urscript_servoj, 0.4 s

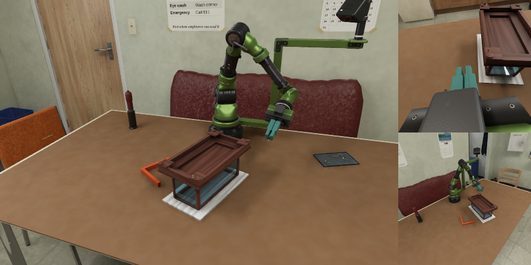R joints -23 24 59 134 127 -103 -9, 262 239 164, 87 -20 -46, -15 -98 14, 6. Camera 1206 332 625, -84 -33 -43, -35 94 -3
servoj([-0.4021, 0.4251, 1.0215, 2.3318, 2.2178, -1.8038, -0.1556])
rq_move(239)

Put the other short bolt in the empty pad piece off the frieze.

servoj([-0.4726, 0.3806, 0.8129, 2.3754, 2.2349, -1.9604, 0.1168])
rq_move(255)
